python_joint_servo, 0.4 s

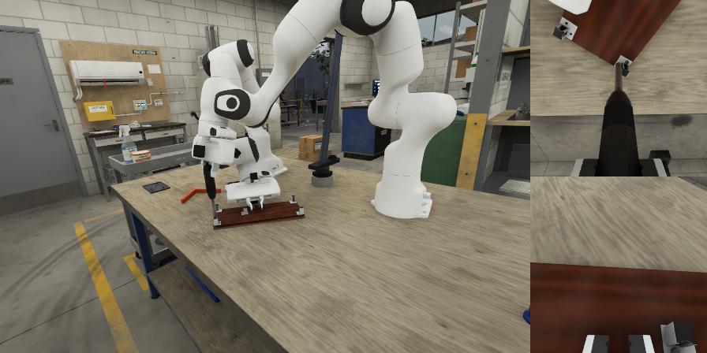R joints 14 31 26 139 161 41 -10, 405 3 790, 42 72 -55, 87 -50 0, 14. L joints 12 23 29 116 -34 38 64, 555 -30 954, 25 2 -97, 0 100 2, 28. Camera 923 667 1168, -62 -72 -30, -74 67 -7
right.servo_j([0.240, 0.543, 0.445, 2.433, 2.816, 0.712, -0.177])
right.gripper.move(0.014)
left.servo_j([0.204, 0.394, 0.507, 2.016, -0.601, 0.671, 1.113])
left.gripper.move(0.028)

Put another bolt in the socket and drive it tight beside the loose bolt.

right.servo_j([0.242, 0.553, 0.442, 2.429, 2.817, 0.710, -0.181])
left.servo_j([0.335, 0.371, 0.368, 2.025, -0.522, 0.643, 1.064])
left.gripper.move(0.000)
